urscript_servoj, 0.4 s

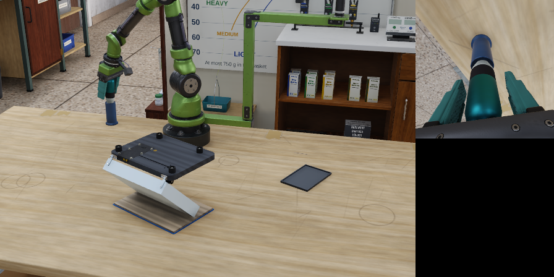R joints 46 4 -59 130 -2 36 -15, -84 -336 125, -7 -27 -96, 97 -25 -1, 62. Camera 1824 575 840, -88 -24 -40, -26 97 -1
servoj([0.8115, 0.0771, -1.0286, 2.2764, -0.0403, 0.6343, -0.2702])
rq_move(88)

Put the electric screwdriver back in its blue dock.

servoj([0.7717, 0.0099, -1.0437, 2.2531, -0.1770, 0.6984, -0.1795])
